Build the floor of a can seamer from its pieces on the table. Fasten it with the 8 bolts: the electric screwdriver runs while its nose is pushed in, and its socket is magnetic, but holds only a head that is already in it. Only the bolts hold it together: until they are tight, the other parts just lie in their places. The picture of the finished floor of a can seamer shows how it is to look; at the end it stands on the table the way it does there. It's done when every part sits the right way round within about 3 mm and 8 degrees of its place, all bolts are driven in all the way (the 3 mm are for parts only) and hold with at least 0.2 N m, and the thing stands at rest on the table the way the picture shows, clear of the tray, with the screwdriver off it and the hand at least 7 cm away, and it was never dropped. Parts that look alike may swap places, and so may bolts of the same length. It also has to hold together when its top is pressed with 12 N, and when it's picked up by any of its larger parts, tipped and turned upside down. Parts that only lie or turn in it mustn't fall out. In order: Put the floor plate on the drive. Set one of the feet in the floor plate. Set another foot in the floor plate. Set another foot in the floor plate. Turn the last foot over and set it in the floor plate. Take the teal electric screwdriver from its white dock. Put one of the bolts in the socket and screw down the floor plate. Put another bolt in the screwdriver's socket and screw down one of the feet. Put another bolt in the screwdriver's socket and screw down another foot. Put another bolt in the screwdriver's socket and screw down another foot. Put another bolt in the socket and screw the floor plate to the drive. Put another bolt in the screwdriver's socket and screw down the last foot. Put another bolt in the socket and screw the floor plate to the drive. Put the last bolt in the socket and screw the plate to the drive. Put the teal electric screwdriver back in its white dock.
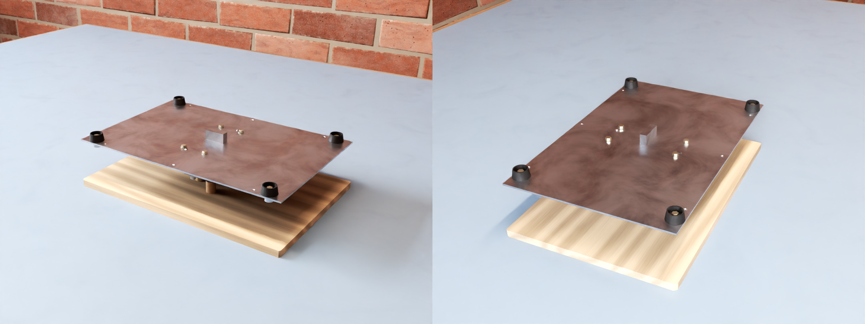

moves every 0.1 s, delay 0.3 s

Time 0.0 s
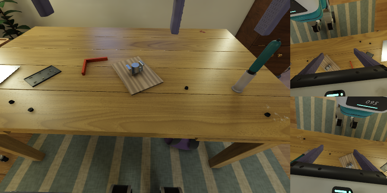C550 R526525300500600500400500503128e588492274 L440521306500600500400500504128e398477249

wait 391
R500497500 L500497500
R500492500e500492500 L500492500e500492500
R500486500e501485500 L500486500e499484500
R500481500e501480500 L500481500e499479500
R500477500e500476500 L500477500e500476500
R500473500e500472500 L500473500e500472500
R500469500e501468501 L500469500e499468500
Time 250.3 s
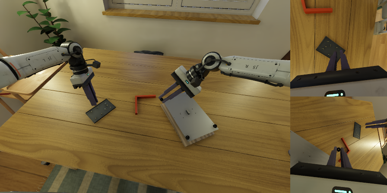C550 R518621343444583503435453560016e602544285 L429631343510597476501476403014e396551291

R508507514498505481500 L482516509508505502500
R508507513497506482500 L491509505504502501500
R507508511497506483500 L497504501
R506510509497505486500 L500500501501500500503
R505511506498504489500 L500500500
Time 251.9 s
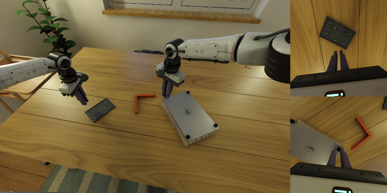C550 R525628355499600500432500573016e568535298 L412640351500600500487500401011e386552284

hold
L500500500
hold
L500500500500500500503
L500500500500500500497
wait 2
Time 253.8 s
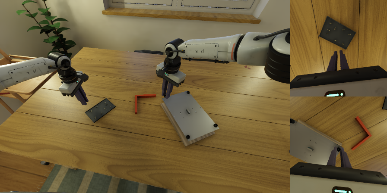C550 R525628355499600500432500573016e568535298 L412640351500600500487500401013e386552284

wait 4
L500500500500500500503
hold
hold
hold
L500500500500500500497
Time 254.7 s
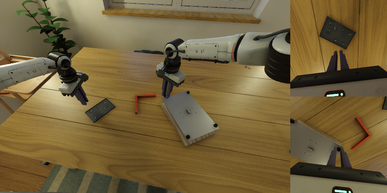C550 R525628355499600500432500573016e568535298 L412640351500600500487500401010e386552284

hold
hold
hold
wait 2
R500505501
R500511501
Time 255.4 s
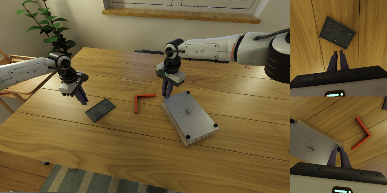C550 R525628355499600500432500573016e568535298 L412640351500600500487500401010e386552284

R500514500
R500514499 L500500500500500500503
R500510500
R500506500
R500504501 L500500500500500500497
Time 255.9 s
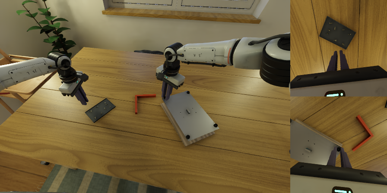C550 R525633355499600500432500573016e567537299 L412640351500600500487500401010e386552284

R500504501
hold
hold
L500500500500500500497
hold
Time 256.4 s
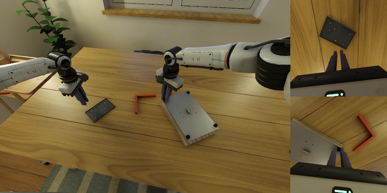C550 R525636355499600500432500573016e567540299 L412640351500600500487500401013e386552284

R500500500
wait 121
R500500500500500500520
hold
hold
hold
hold
R500499500 L501500501500502500500
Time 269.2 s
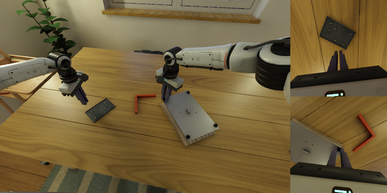C550 R525636355499600500432500573024e567540299 L412640351500600500487500401008e386552284

R500496500 L503499502500506501500
R500489500 L505499503500511501500
R500480500 L507498504500516501500
R504474499 L508497504500518501500
R509473495500500500524 L508497505500518501500
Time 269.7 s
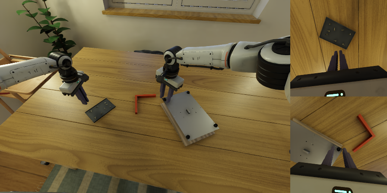C550 R525634355499600500432499573036e567538299 L414640352499600500478500402008e387552285

R520477490e523478494 L508498505500519501500
R532483485499501500500 L510498505500519500500
R540487482499502500500 L510498505501519500500
R542488480499502500500 L510499505501519501500
R543487480500502500500 L509498506501519501500
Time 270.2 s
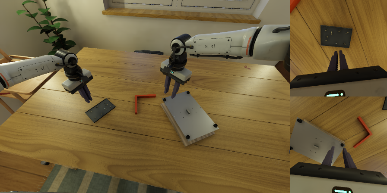C550 R531623352500600501432499574038e574531297 L418639355498600501448499414008e390552287

R545487479499502500500 L508498506501518501500
R546488478499502500500e536488474 L509498506501518501500
R546488478499502500500e537495472 L509498505501519500500
R545487478499502499500 L509498504501519500500
R545486479499502499500 L509498505501519501500
